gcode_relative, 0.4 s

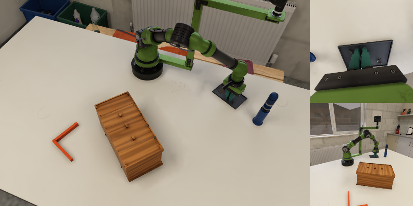R 42 454 16, -6 3 -100, -38 -92 0, 10. Camera 871 370 1014, -54 -20 -82, -36 93 1

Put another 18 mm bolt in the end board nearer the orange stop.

G91 G1 X-0.4 Y-0.1 Z-0.6 A0.0 B0.0 C0.0 S0.2
